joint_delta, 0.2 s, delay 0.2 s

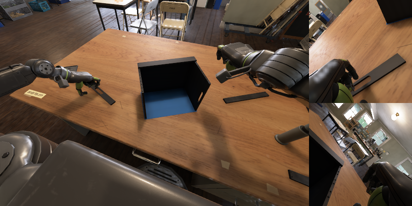R joints 79 42 -66 122 -142 71 -134, 530 -80 228, 48 4 -87, 77 46 45, 29, tips 16 16 107, 16 77 107, 6 44 74, -10 40 66, -21 39 60. L joints 89 103 -101 107 100 -44 -23, 366 484 45, 0 0 -100, -94 35 1, 29, tips 16 -17 107, 16 -77 107, 6 -44 74, -10 -40 66, -21 -39 60. Torso joints 303. Base. Camera 90 27 503, 56 20 -80, 35 -94 0

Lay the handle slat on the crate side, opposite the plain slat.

R500499500499500500500500t500500500i500500500m500500500r500500500l500500500 L499487496486508504489501t500500500i500500500m500500500r500500500l500500500 B500500500
